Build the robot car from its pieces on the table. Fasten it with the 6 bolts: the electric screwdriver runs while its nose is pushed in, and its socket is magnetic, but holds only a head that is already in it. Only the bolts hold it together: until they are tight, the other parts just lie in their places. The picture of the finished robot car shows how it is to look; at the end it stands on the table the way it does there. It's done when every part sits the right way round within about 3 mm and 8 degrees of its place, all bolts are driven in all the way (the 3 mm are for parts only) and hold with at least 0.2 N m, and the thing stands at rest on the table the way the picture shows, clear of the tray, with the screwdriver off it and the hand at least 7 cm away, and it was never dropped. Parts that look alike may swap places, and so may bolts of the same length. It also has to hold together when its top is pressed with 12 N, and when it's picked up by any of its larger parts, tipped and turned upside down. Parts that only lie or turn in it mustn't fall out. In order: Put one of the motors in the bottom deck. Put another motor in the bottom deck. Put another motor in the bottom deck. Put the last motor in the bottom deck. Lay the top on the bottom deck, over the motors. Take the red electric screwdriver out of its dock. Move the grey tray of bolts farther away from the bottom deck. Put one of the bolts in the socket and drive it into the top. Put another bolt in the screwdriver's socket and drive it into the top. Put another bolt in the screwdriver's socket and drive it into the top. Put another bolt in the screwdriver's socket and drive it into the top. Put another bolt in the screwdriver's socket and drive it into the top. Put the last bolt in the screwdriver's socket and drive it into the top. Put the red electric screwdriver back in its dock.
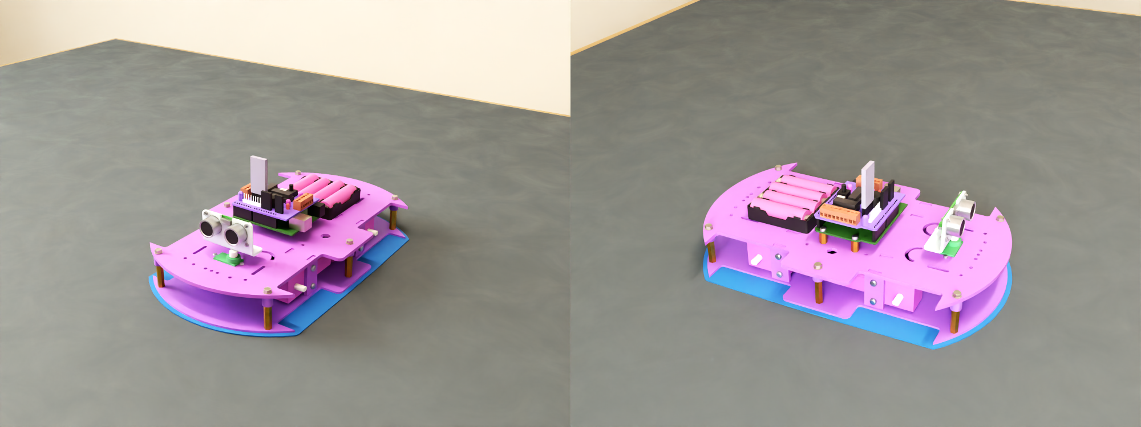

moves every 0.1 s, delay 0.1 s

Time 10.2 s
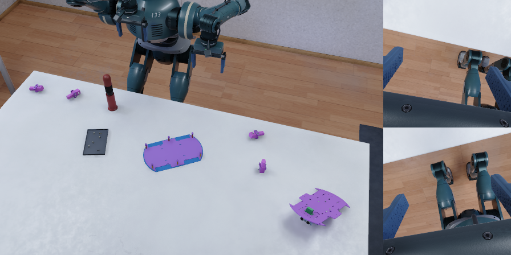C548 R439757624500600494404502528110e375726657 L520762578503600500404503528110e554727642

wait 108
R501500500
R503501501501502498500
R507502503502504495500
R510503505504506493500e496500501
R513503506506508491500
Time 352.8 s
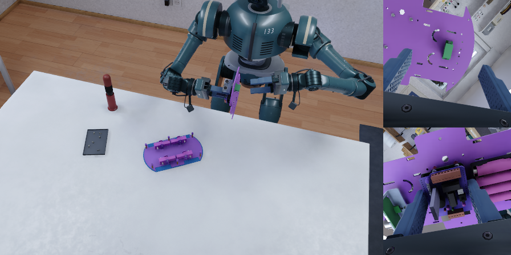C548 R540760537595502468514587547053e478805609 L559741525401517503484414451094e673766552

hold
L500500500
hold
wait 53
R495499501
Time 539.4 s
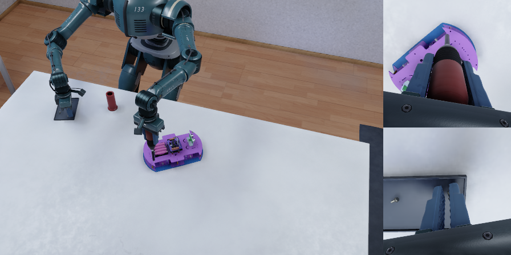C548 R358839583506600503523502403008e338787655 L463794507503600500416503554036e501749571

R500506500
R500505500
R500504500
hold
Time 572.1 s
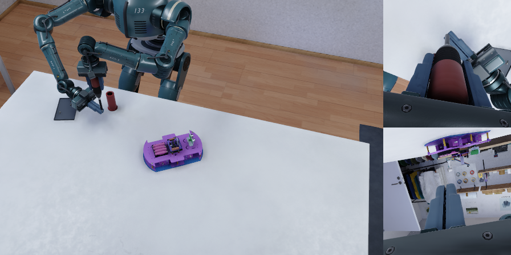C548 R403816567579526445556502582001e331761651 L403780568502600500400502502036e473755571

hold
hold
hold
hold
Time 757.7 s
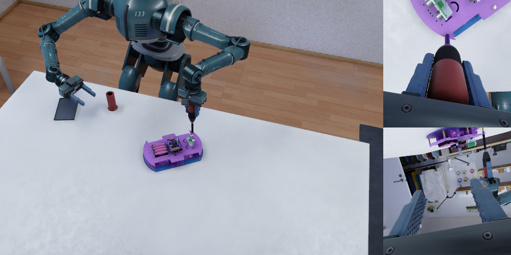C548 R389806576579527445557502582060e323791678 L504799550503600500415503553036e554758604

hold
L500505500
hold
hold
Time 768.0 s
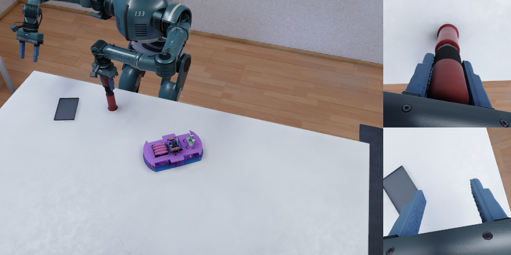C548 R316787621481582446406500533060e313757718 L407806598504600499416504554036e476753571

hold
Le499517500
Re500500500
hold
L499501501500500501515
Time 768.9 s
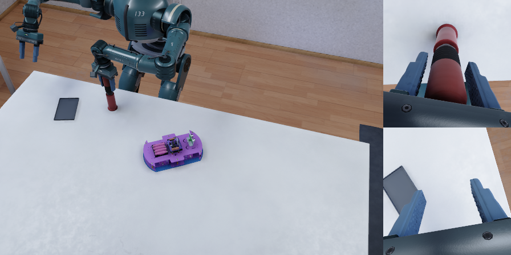C548 R316787621481582446406500533060e313757718 L407807598503600499416503554051e476757571

L500485500
L500471500
L501461500
L501457501
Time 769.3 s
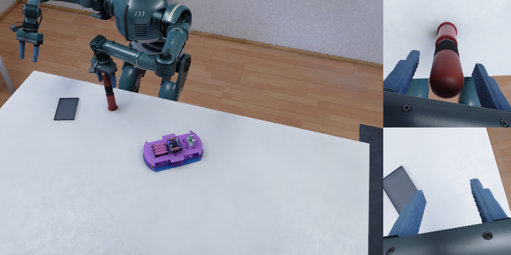C548 R316787621481582446406500533060e313757718 L407798598503600499416503554071e476754571

L500458500
L499463500
L500474500
L500484500e500487503
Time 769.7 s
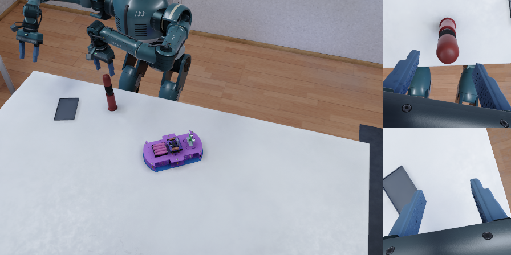C548 R316787621481582446406500533060e313757718 L407782598503600499416503554071e475746572

L500493499
hold
hold
hold
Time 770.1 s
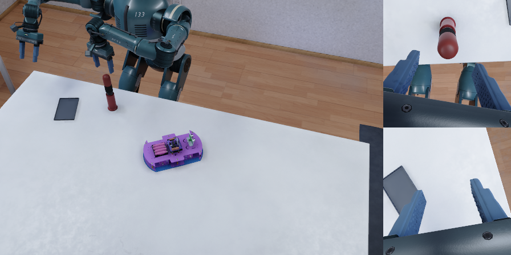C548 R316787621481582446406500533060e313757718 L407779598503600499416504554071e475742573

hold
hold
hold
hold
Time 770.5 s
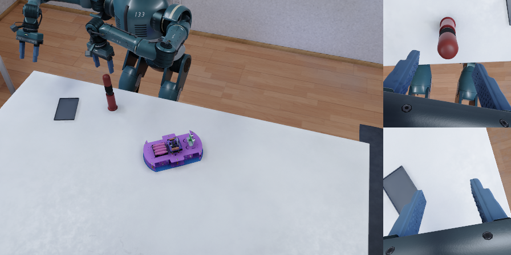C548 R316787621481582446406500533060e313757718 L407779598503600499416504554071e475742573

hold
hold
hold
hold
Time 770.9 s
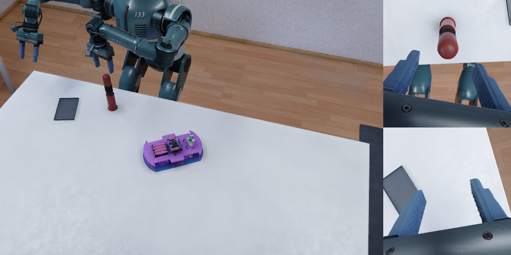C548 R316787621481582446406500533060e313757718 L407779598503600499416504554071e475742573

done
